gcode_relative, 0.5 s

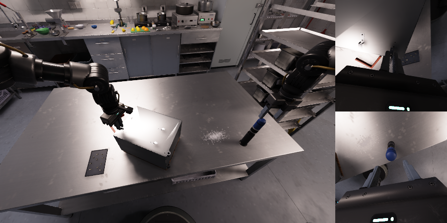R 528 -488 1044, 0 0 -100, 0 -100 0, 64. L 521 241 976, 0 -1 -100, -92 40 0, 9. Base. Camera 130 -1 1502, 68 0 -73, -1 -100 0

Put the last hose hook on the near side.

T1 G91 G1 X0.3 Y-2.4 Z-1.5 A-0.1 B0.1 C0.0 S63.9
T2 G91 G1 X0.1 Y1.1 Z-2.3 A0.2 B-0.1 C0.0 S0.1
